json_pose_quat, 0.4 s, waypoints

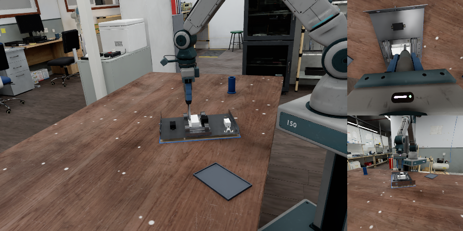R 311 -440 143, -1 -2 -100, -51 -86 2, 34. Base. Camera 864 394 497, -45 -80 -40, -85 52 -7
{"arm": {"position": [0.311, -0.440, 0.143], "rotation": [0.011, 0.964, -0.265, -0.005], "gripper": 0.034}, "base": [0.000, 0.000, 0.000]}

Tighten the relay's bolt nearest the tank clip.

{"arm": {"position": [0.310, -0.441, 0.143], "rotation": [0.000, 0.964, -0.265, -0.002], "gripper": 0.000}}
